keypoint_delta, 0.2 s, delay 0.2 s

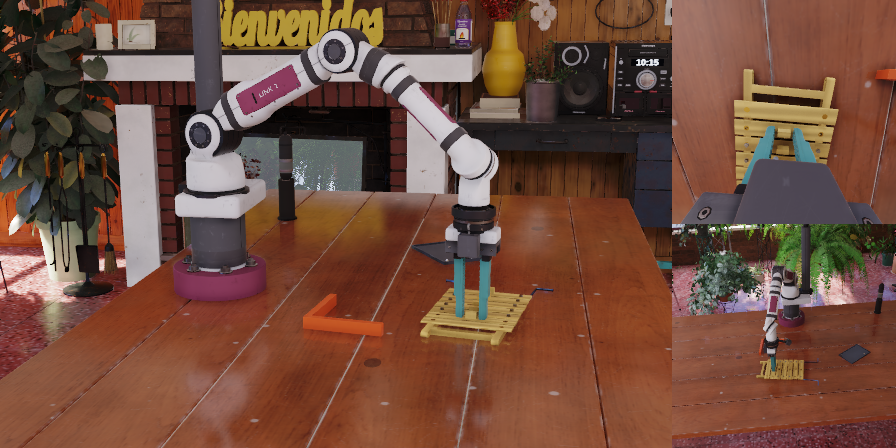R 212 489 1463, 0 100 0, -93 0 36, 26. Camera 514, 0 23 97, 100 1 0

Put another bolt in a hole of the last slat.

R500489500
